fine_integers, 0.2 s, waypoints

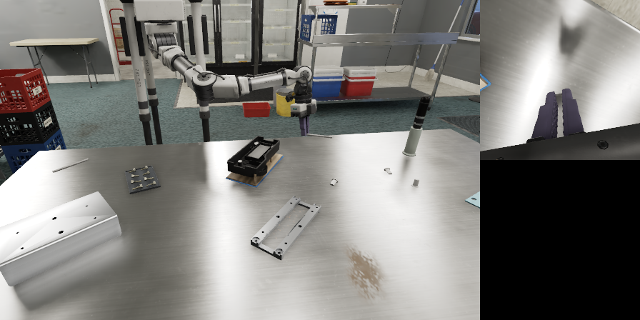R 591 558 69, 16 11 -98, -61 79 -1, 8. Base. Camera 1630 177 520, -88 10 -47, 12 99 -1
59105,55834,6893,-9576,27968,763,827,0,0,0

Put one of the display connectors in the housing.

59685,53272,10358,-11980,24919,767,0,0,-1,0
